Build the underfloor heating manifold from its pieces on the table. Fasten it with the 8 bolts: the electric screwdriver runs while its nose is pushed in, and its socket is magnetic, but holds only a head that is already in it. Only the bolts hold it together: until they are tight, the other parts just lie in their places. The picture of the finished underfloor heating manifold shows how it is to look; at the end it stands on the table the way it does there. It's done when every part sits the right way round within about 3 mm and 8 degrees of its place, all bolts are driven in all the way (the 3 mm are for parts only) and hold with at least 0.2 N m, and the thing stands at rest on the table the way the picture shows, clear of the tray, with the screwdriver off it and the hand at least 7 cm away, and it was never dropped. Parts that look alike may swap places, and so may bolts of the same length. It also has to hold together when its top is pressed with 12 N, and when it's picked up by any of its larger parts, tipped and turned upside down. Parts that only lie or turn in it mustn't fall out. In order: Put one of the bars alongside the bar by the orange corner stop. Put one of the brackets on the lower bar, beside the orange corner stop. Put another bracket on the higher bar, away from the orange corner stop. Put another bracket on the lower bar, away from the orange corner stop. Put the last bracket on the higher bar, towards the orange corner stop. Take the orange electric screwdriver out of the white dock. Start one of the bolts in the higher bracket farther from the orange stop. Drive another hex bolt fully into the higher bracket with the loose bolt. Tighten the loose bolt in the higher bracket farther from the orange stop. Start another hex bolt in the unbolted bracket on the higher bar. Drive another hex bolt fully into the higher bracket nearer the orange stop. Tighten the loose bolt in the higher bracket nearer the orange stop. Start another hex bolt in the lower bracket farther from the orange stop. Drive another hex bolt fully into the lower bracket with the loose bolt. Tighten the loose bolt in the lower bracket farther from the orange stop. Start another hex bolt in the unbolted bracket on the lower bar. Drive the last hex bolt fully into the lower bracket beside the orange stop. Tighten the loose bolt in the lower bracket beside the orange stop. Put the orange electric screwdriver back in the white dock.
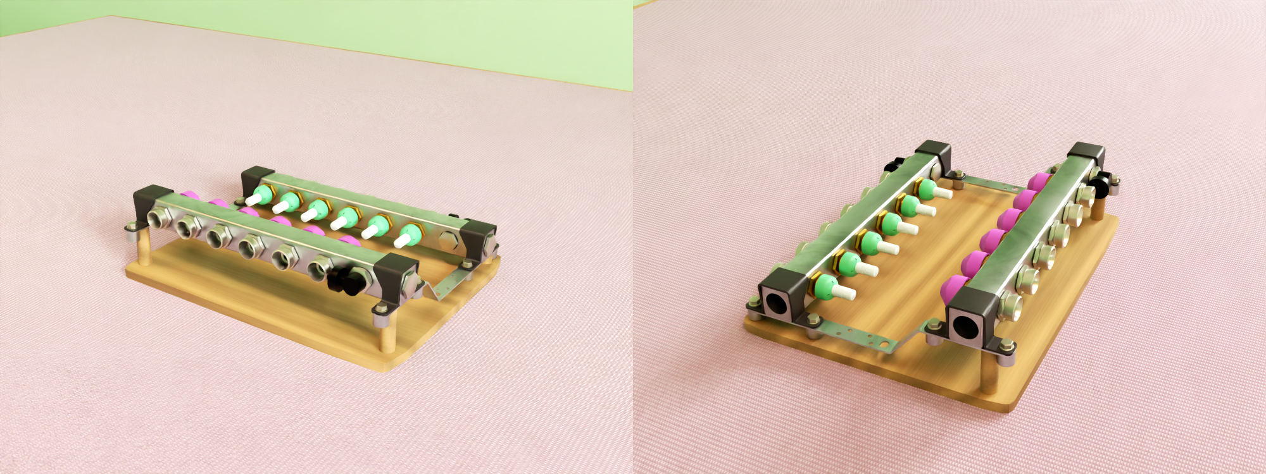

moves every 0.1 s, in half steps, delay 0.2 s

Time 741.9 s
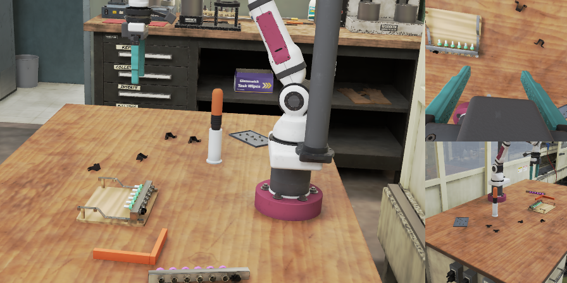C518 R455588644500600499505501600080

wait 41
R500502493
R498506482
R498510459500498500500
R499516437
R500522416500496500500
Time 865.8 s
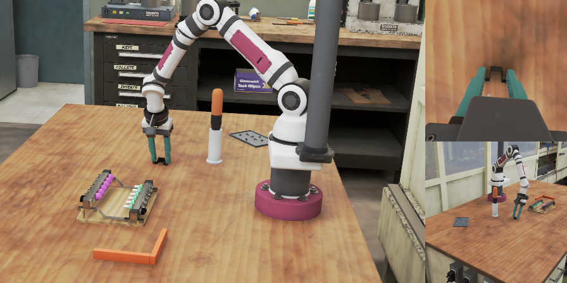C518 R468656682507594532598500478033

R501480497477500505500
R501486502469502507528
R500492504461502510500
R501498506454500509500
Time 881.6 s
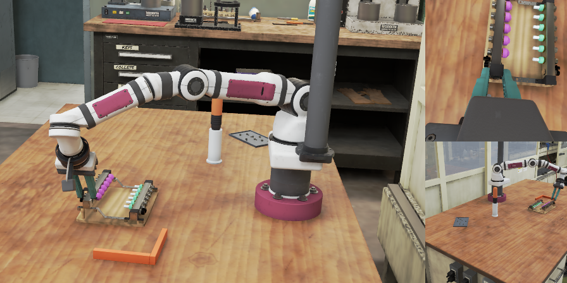C518 R433643581505582557600500491020

R500516500
R500516500
R500514500
R499512498
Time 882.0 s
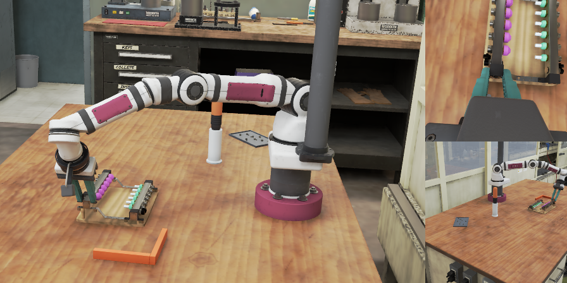C518 R433646581505582557600500491020

R500510500
R500506500
R500504500
hold
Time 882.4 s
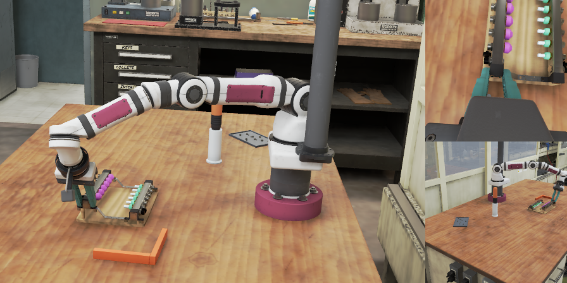C518 R433648581505582557600500491020

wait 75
R500502500500500500514
R500502500500500500507
hold
hold
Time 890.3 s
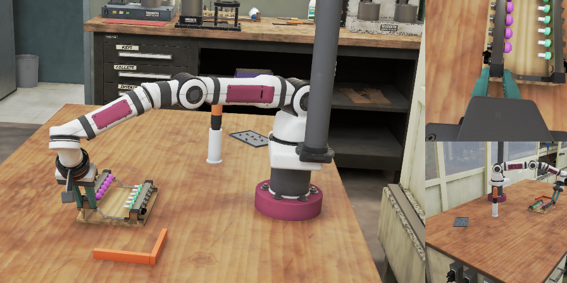C518 R433648581505582557600500491021

hold
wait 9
R500496500
R500490500
R501478502
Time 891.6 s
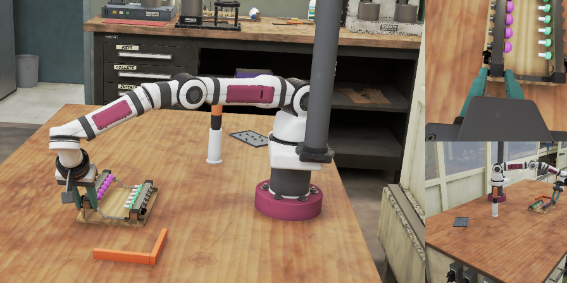C518 R433648581505582557600500491027

R501466506500498500500
R504450518499496498500
R509436530497494499500
R514424543497492499500
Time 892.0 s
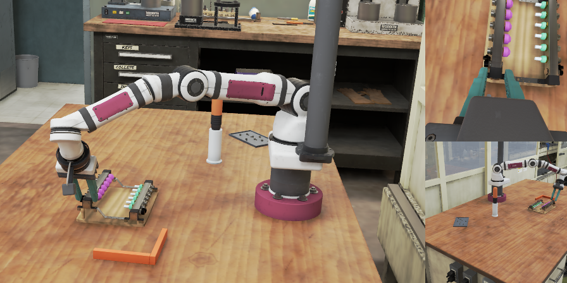C518 R433642583504582557600500493027

R521416553496490498500
R522412559498488497500
R524412563498488497500
R526416566498486497500
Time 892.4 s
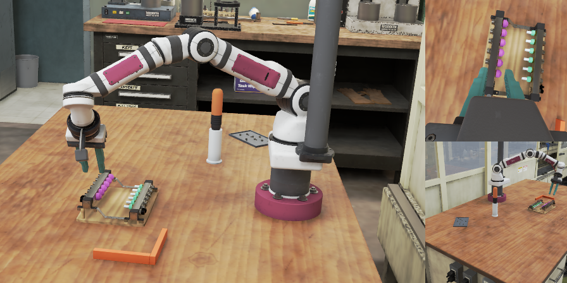C518 R437625593500584555600500500027

R528422569497486495500
R531424570497486495500
R538426573497486495540
R541432575498484497540
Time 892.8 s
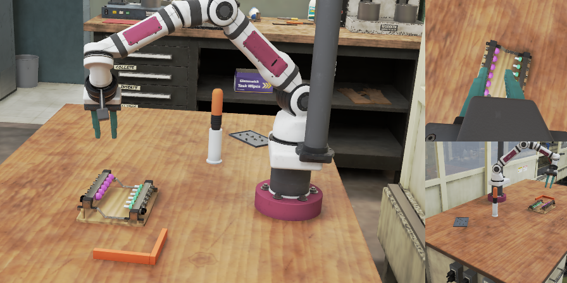C518 R442609606496586552599498511027

R542438580498482497540
R543444582497482495532
R547450581495482496500
R555456581495482496500
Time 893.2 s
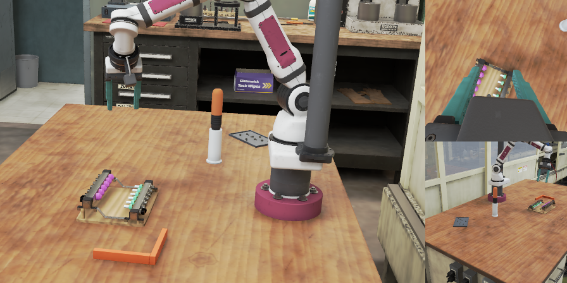C518 R451596622491587548597497524066

R560462583497480495500
R565468582496480493500
R567472583494480494500
R569478582494478494500
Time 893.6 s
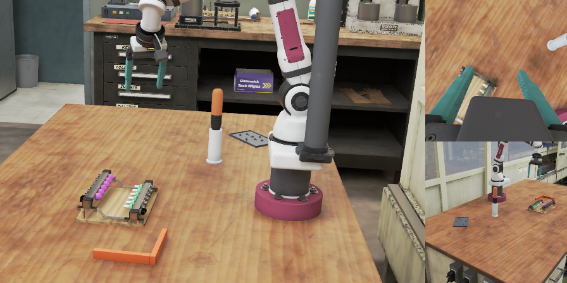C518 R462589639486590542593497538070

R571482578497478495500
R575488576497478495500
R579496571494478494500
R583504566494478494500
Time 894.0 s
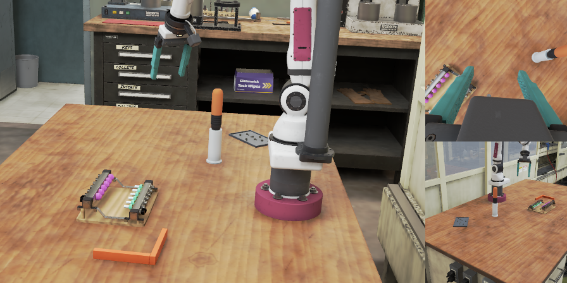C518 R477585654481592535585497552070

R585512565496478493500
R585524563496478493500
R587536557494478494500
R585550551494478494500
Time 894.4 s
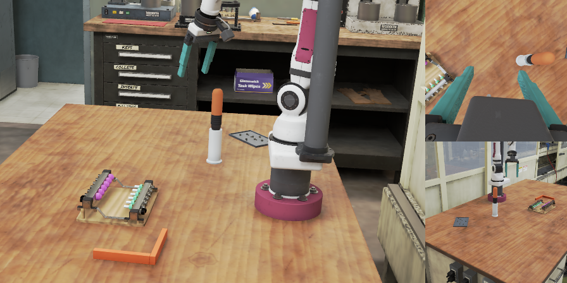C518 R494588667478594527575498566070

R582560546497478495500
R574570541497480495500
R570580537496482493500
R558586533496484493500
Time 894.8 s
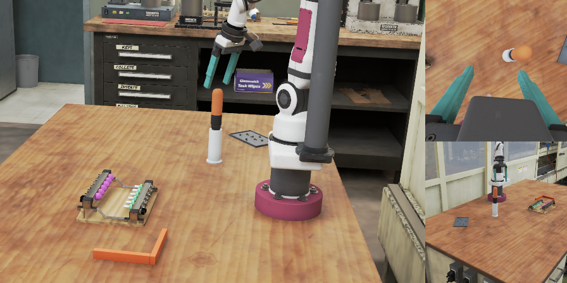C518 R510599677476595519564501577070

R546584528497486495500
R525572525500490496500
R509558523501494497500
R495542519
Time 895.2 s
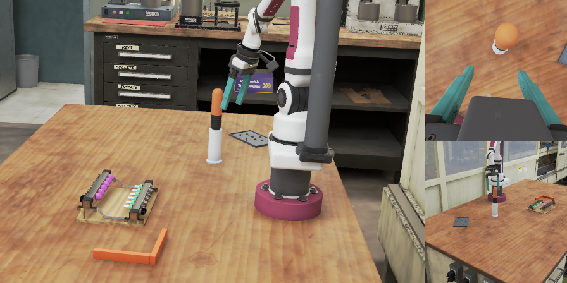C518 R518616682477596513556502583070

R491526515
R489512509
hold
hold
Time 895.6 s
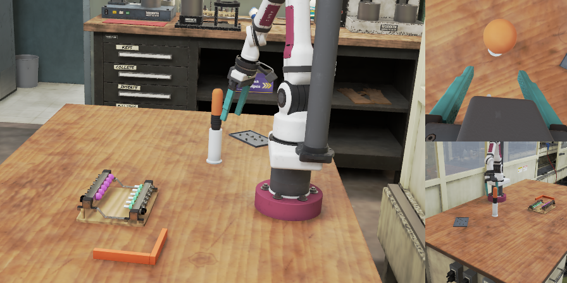C518 R517622686477596514555501584070

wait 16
R498500501
R493504504
R486508508499500498474
R478512514
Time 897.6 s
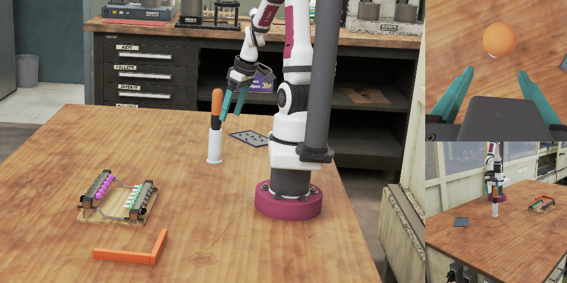C518 R517622686477596514555501584070

R469516519
R466520521
R468520520
R475518513501498502500
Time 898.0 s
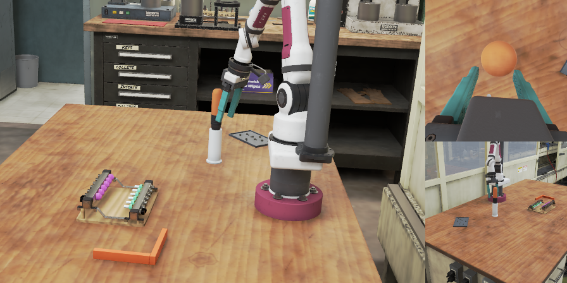C518 R512625689478597513555501584044

R485516509
R491514505
R495510503
hold
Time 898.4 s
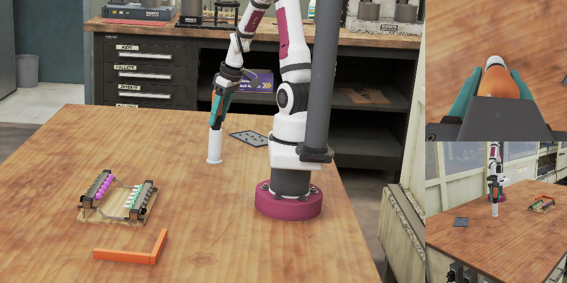C518 R507629692478597513554501584044

R500502500
hold
hold
R500500500500500500460
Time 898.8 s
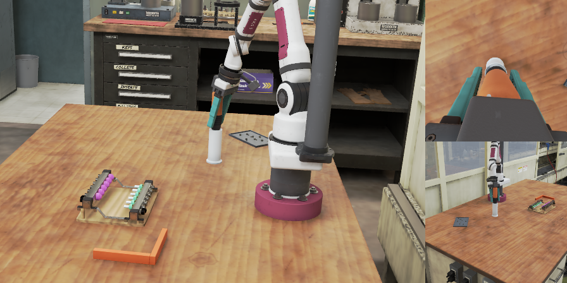C518 R507630692478597513554501584044

R500500500500500500460
R500500500500500500460
R500500500500500500467
hold
